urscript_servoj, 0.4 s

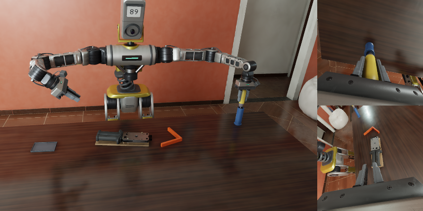R joints 85 71 -76 83 136 -94 -64, 425 -303 273, -12 74 -66, 97 -4 -23, 16. L joints 110 91 -109 69 89 -92 -22, 325 646 172, -1 -1 -100, 0 -100 1, 31. Torso joints 382. Base. Camera 1651 -191 823, -87 21 -44, 21 98 5
servoj([1.4787, 1.2321, -1.3307, 1.4480, 2.3689, -1.6320, -1.1220]) # right
rq_move(219) # right
servoj([1.9203, 1.5827, -1.8959, 1.1970, 1.5597, -1.6019, -0.3853]) # left
rq_move(184) # left
set_torso([0.382])
set_base([0.000, 0.000, 0.0000])

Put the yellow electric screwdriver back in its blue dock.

servoj([1.4784, 1.2327, -1.3307, 1.4480, 2.3689, -1.6319, -1.1231]) # right
servoj([1.9103, 1.5774, -1.9015, 1.1848, 1.5667, -1.5878, -0.3934]) # left
rq_move(206) # left
set_base([0.000, 0.000, 0.0001])
